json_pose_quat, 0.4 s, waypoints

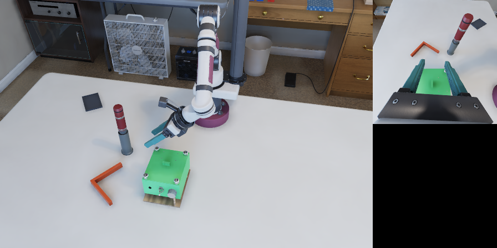R 393 -118 977, -1 -72 -70, -100 6 -4, 52. Camera 1150 214 1787, -71 -20 -68, -24 97 -3
{"arm": {"position": [0.393, -0.118, 0.977], "rotation": [0.269, 0.626, -0.676, 0.280], "gripper": 0.052}}

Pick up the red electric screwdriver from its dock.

{"arm": {"position": [0.342, -0.195, 1.014], "rotation": [0.119, 0.649, -0.741, 0.125]}}
